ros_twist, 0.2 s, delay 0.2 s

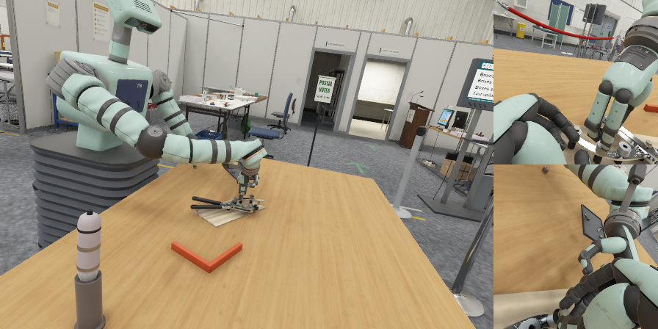R 582 -31 51, 0 0 -100, -16 99 0, 3, tips 12 31 104, 20 48 106, 5 45 104. L 574 17 55, -22 -84 -50, -97 26 0, 5, tips 15 -27 90, 15 -52 92, 5 -36 62. Base. Camera 739 -944 449, -16 94 -30, 97 21 14

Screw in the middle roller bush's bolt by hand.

right_twist: {linear: {x: -0.002, y: 0.000, z: -0.003}, angular: {x: -0.01, y: 0.00, z: -1.74}}
right_gripper: {position: 0.000}
right_thumb: {thumb_x: 0.000, thumb_y: 0.000, thumb_z: 0.000}
right_index: {index_x: 0.000, index_y: 0.000, index_z: 0.000}
right_middle: {middle_x: 0.000, middle_y: 0.000, middle_z: 0.000}
left_twist: {linear: {x: -0.001, y: -0.002, z: 0.001}, angular: {x: 0.00, y: 0.00, z: 0.00}}
left_gripper: {position: 0.004}
left_thumb: {thumb_x: 0.000, thumb_y: 0.000, thumb_z: 0.000}
left_index: {index_x: 0.000, index_y: 0.000, index_z: 0.000}
left_middle: {middle_x: 0.000, middle_y: 0.000, middle_z: 0.000}
cmd_vel: {linear: {x: 0.000, y: 0.000}, angular: {z: 0.00}}
